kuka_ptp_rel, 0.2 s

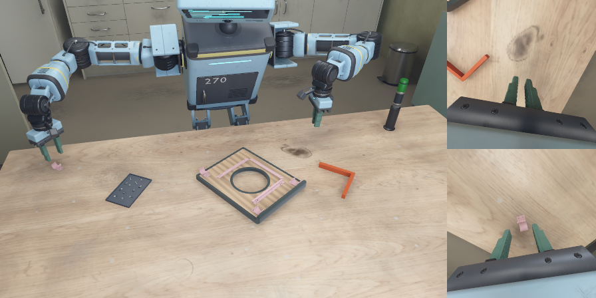R joints 86 100 -68 83 -82 78 -67, 335 -702 71, 0 0 -100, 76 -65 0, 44. L joints 134 67 -100 128 -85 88 148, 406 290 128, 0 -1 -100, -100 5 0, 15. Torso joints 342. Base. Camera 1480 -264 876, -79 14 -60, 18 98 -1

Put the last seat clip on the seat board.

R: PTP_REL {A1 -0.90, A2 -1.07, A3 -1.32, A4 -2.23, A5 0.74, A6 -1.92, A7 -3.51}
L: PTP_REL {A1 0.36, A2 2.11, A3 0.36, A4 0.88, A5 -0.01, A6 0.70, A7 0.97}
